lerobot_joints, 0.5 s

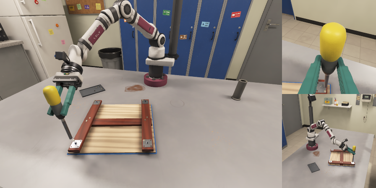R joints 28 52 75 79 43 55, 642 -180 184, 84 22 -49, 26 -97 0, 29. Camera 867 158 434, -81 -26 -52, -29 96 -2
{"j1.pos": 28.3, "j2.pos": 52.2, "j3.pos": 75.1, "j4.pos": 78.6, "j5.pos": 42.6, "j6.pos": 54.7, "grip.pos": 36}

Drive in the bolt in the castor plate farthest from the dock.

{"j1.pos": 28.8, "j2.pos": 52.4, "j3.pos": 75.7, "j4.pos": 79.8, "j5.pos": 43.6, "j6.pos": 53.0, "grip.pos": 0}
